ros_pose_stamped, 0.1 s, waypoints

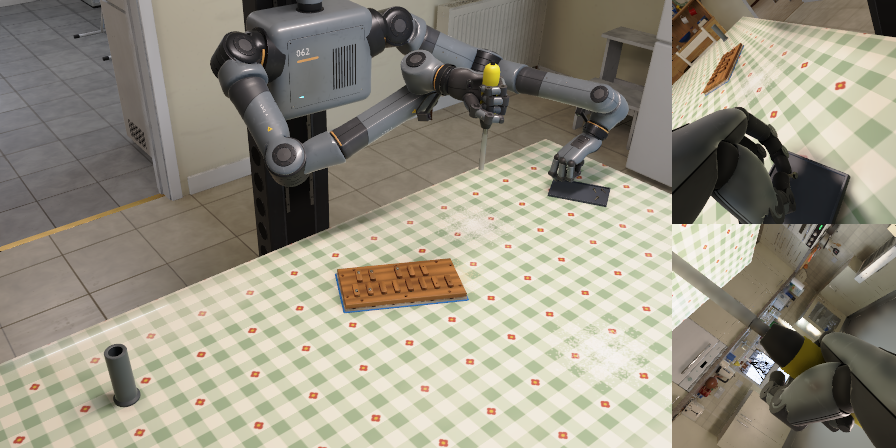R 635 90 383, 94 -35 -2, 35 94 -2, 0, tips 38 58 105, 24 37 71, 6 36 70, -12 32 64. L 486 508 27, 0 0 -100, 0 100 0, 0, tips 18 -41 106, 24 -52 108, 6 -44 69, -13 -41 61. Base. Camera 1553 -823 950, -72 43 -55, 52 86 -2
right_pose: {position: {x: 0.6355, y: 0.0904, z: 0.3833}, orientation: {x: 0.121, y: 0.703, z: -0.131, w: 0.689}}
right_gripper: {position: 0.0000}
right_thumb: {thumb_x: 0.0379, thumb_y: 0.0577, thumb_z: 0.1051}
right_index: {index_x: 0.0240, index_y: 0.0365, index_z: 0.0707}
right_middle: {middle_x: 0.0056, middle_y: 0.0356, middle_z: 0.0698}
right_ring: {ring_x: -0.0124, ring_y: 0.0323, ring_z: 0.0638}
left_pose: {position: {x: 0.4864, y: 0.5077, z: 0.0275}, orientation: {x: -0.001, y: 1.000, z: -0.001, w: 0.001}}
left_gripper: {position: 0.0000}
left_thumb: {thumb_x: 0.0177, thumb_y: -0.0406, thumb_z: 0.1064}
left_index: {index_x: 0.0244, index_y: -0.0520, index_z: 0.1079}
left_middle: {middle_x: 0.0056, middle_y: -0.0440, middle_z: 0.0687}
left_ring: {ring_x: -0.0133, ring_y: -0.0413, ring_z: 0.0607}
base: {forward: 0.0000, left: 0.0000, turn_left: 0.000}

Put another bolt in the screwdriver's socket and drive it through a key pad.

right_pose: {position: {x: 0.6351, y: 0.0898, z: 0.3835}, orientation: {x: 0.121, y: 0.705, z: -0.130, w: 0.687}}
right_thumb: {thumb_x: 0.0370, thumb_y: 0.0617, thumb_z: 0.1032}
right_index: {index_x: 0.0230, index_y: 0.0435, index_z: 0.0567}
right_middle: {middle_x: 0.0076, middle_y: 0.0456, middle_z: 0.0569}
right_ring: {ring_x: -0.0124, ring_y: 0.0443, ring_z: 0.0547}
left_pose: {position: {x: 0.4872, y: 0.4993, z: 0.0427}, orientation: {x: -0.005, y: 1.000, z: -0.002, w: -0.003}}
left_gripper: {position: 0.0009}
left_thumb: {thumb_x: 0.0180, thumb_y: -0.0413, thumb_z: 0.1055}
left_index: {index_x: 0.0245, index_y: -0.0500, index_z: 0.1065}
left_middle: {middle_x: 0.0056, middle_y: -0.0439, middle_z: 0.0682}
left_ring: {ring_x: -0.0132, ring_y: -0.0410, ring_z: 0.0600}
base: {forward: 0.0001, left: 0.0000, turn_left: 0.001}
